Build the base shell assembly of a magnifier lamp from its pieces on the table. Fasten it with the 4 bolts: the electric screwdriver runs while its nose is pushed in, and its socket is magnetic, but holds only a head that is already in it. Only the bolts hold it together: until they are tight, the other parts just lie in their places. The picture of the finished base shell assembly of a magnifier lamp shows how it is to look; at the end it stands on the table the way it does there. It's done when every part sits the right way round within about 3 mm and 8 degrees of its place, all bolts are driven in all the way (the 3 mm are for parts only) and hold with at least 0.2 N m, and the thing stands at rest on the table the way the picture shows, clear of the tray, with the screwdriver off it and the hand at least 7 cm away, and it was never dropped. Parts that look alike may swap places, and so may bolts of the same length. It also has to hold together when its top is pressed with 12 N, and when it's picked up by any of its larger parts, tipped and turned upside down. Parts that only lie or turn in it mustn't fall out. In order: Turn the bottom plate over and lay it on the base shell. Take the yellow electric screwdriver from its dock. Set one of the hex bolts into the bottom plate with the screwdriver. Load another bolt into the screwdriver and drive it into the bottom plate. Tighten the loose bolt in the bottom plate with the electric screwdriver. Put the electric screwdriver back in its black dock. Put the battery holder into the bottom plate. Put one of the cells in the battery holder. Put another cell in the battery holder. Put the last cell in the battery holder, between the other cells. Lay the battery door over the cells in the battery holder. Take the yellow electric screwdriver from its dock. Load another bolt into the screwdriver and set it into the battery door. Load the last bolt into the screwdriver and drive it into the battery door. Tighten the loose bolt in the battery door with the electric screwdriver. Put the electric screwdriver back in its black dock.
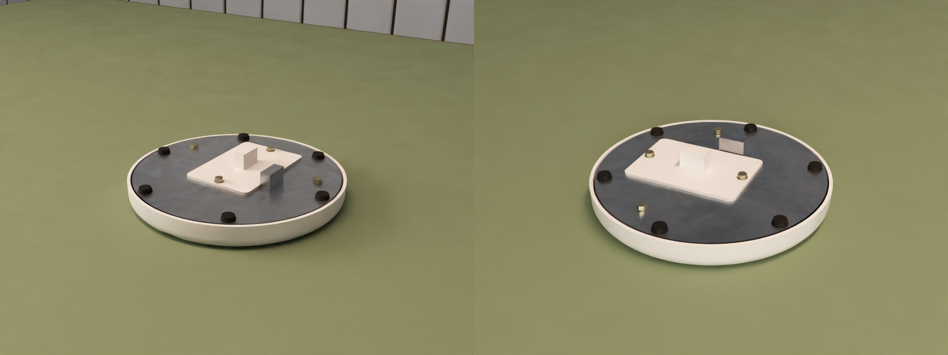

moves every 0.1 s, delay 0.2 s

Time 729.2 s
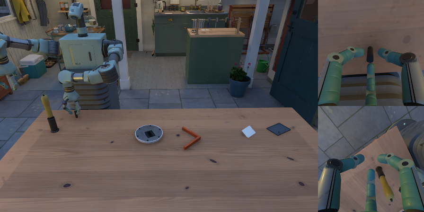C531 R296625518485597518590505544032t500476647i521512647m479512647e257570559 L361685545500600500409500458034t500524647i522488647m479487647e428614530

hold
hold
hold
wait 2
L501499500
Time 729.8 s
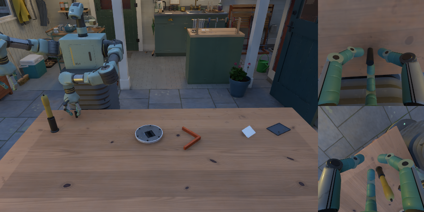C531 R296625518485597518590505544032t500476647i521512647m479512647e257570559 L361687545500600500409500458034t500524647i522488647m479487647e428615530

L502499500
hold
L502499500
hold
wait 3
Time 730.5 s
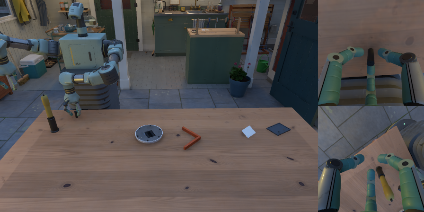C531 R296625518485597518590505544032t500476647i521512647m479512647e257570559 L361687545500600500409500458034t500524647i522488647m479487647e428615530

hold
Lt500496500i497501500m503502500
Lt500495500i495502500m504503500
Lt500494500
Lt500495500i496503500m504503500
Lt500495500i496503500m504502500
Lt500495500i496503500m504502500
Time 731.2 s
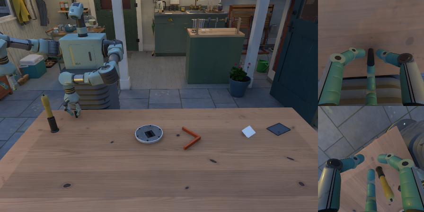C531 R296625518485597518590505544032t500476647i521512647m479512647e257570559 L361687545500600500409500458027t500521647i519489647m481489647e428615530

Lt500495500i495503500m505502500
Lt500495500i495503500m505502500
Lt500495500i495503500m505503500
Lt500498499i497501499m502502499
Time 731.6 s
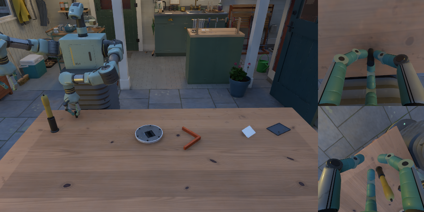C531 R296625518485597518590505544032t500476647i521512647m479512647e257570559 L361687545500600500409500458014t500514647i514492647m486492647e428615530

Lt500495497i493504496m506504496
Lt500492495i489506493m510506493
Li490506494
hold
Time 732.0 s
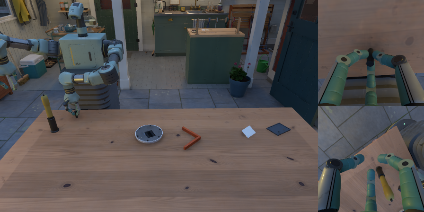C531 R296625518485597518590505544032t500476647i521512647m479512647e257570559 L361687545500600500409500458011t500512647i512493647m488493647e428615530

Lm509505495
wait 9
L501498501i490505494
L501497501
L501493501
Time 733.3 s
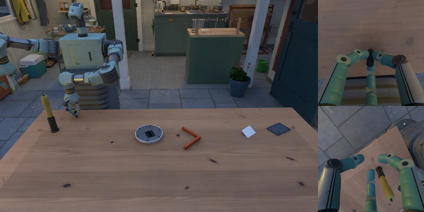C531 R296625518485597518590505544032t500476647i521512647m479512647e257570559 L361687545500600500409500458009t500511646i511494647m488493646e428615530

L500488501
L500483501
L500483501
L501486501
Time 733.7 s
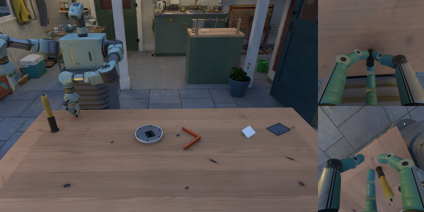C531 R296625518485597518590505544032t500476647i521512647m479512647e257570559 L361686545500600500409500458009t500511646i511494646m488493646e428614530

hold
hold
L501498501
hold
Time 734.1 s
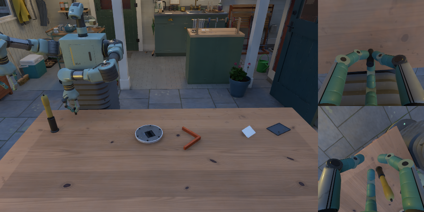C531 R296625518485597518590505544032t500476647i521512647m479512647e257570559 L361681545500600500409500458009t500511646i511494646m488493646e428611530

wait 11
Lm509504496
hold
hold
Lm509505495
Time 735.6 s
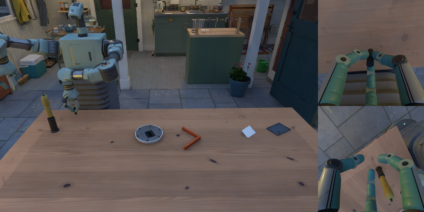C531 R296625518485597518590505544032t500476647i521512647m479512647e257570559 L361681545500600500409500458009t500511646i511494646m488493646e428611530

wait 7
L501498501
L501494501
L503490500500500501500
L511484497498500504500
L523482493496500508500
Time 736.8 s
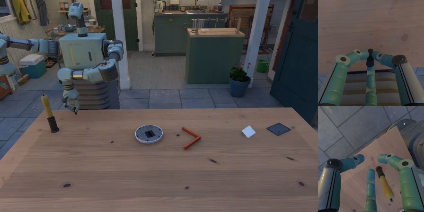C531 R296625518485597518590505544032t500476647i521512647m479512647e257570559 L361681545500600500409500458009t500511646i511493646m488493646e428610530

L541484487493500514500
L556489483491500520500
L565494479489500524500
L568497478488499525500
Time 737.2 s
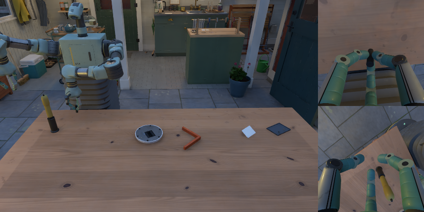C531 R296625518485597518590505544032t500476647i521512647m479512647e257570559 L365676543495600497409494458009t500511646i511493646m488493646e439608531

L570498476488499526500
L571497475487499526500
L573498474487500527500
L572499474487500526500
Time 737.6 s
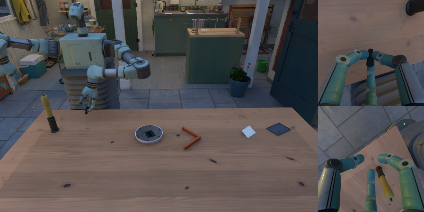C531 R297625518485597518590505544032t500476647i521512647m479512647e257570559 L387674535465592484416462461009t500511646i511493646m488493646e477614548

L566500476488499524500
L557499479489499522500i491505495e532503565
L550499481490499520500
L547503481491499518500e512513540
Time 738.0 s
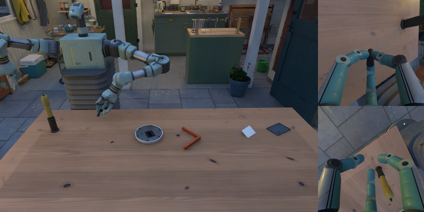C531 R297625518485597518590506544032t500476647i521512647m479512647e257570559 L410674526440575473432434468009t500511646i511494646m488493646e504618579

L546506481491499517500e506520531
L541513483492499514500
L533522487494500511500
L523527492
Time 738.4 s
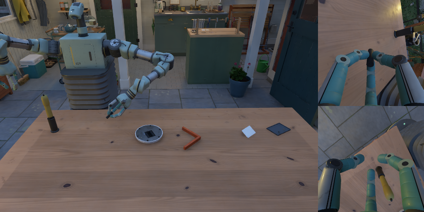C531 R297625518485597518590505544032t500476647i521512647m479512647e257570559 L427674519426558465448418475009t500511646i511494646m488493646e510621595

L514528496498500503500
L507524498
R499499501 L503520500
L501515500
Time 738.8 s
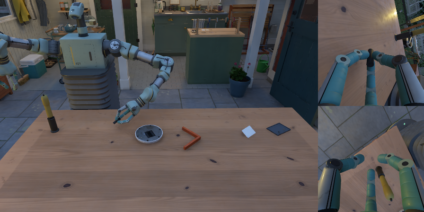C531 R297625518485597518590506544032t500476647i521512647m479512647e257570559 L436682515421548462456412479009t500511646i511494646m488493646e509628598

L499511501
L499507501
L499503501
hold
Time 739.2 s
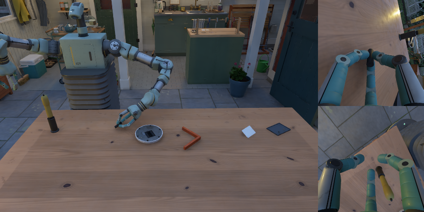C531 R297625518485597518590506544032t500476647i521512647m479512647e257570559 L437688515421548462457412479009t500511646i511494646m488493646e508632598

hold
L499499501
hold
hold
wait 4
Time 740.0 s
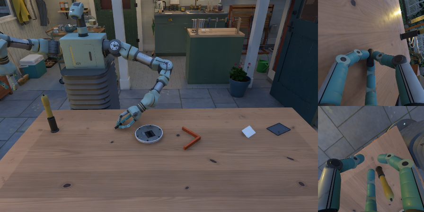C531 R297625518485597518590506544032t500476647i521512647m479512647e257570559 L437690515421548462457412479009t500511646i511494646m488493646e507633597

Lt500494497
L500499501t500497499i496502498m504502498
L500500501t500501500i501500500m499500500
Lt500502500i502499500m498499500
L499501501t500503500i502499500m498499500
Lt500504500i503498500m497498500
Lt500509500i507496500m493496500
